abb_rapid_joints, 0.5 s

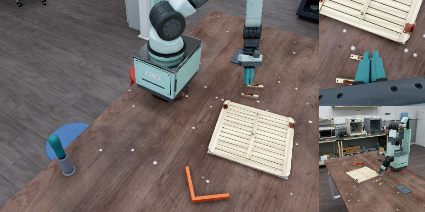R joints -51 49 -5 122 -59 32 -28, 335 150 91, 29 -45 -85, -76 -64 8, 6. Camera 485 -837 903, -37 57 -73, 84 54 0
MoveAbsJ [-50.6,48.9,-5.4,121.9,-59.1,32.1,-27.6], vmax, fine, tool0;
g_MoveTo 6.2;

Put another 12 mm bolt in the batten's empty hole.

MoveAbsJ [-27.7,44.6,-2.1,121.5,-44.3,23.1,-29.6], vmax, fine, tool0;
g_MoveTo 4.7;
